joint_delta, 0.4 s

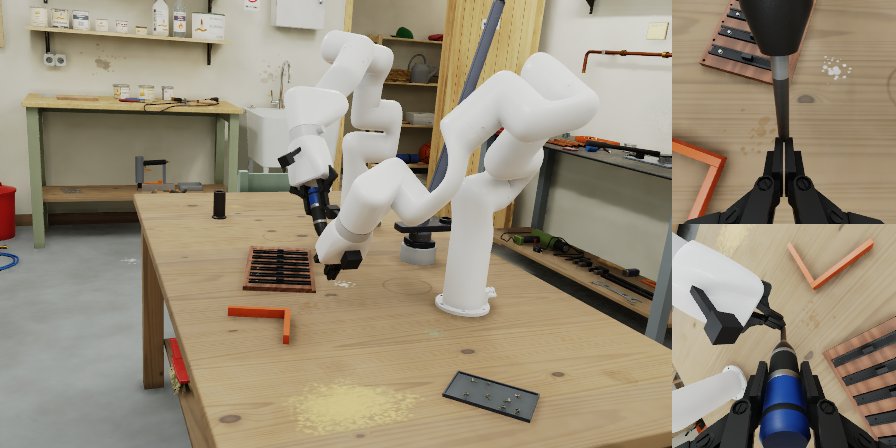R joints 78 14 -27 112 47 38 -16, 387 185 222, -2 55 -83, 58 -67 -46, 31. L joints 60 -31 -77 154 9 43 -110, 381 296 102, 0 -61 -80, -100 0 0, 2. Camera 874 1490 560, -37 -89 -27, -93 36 7

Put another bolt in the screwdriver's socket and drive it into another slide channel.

R501500499499496499504469 L500500500500500499500510
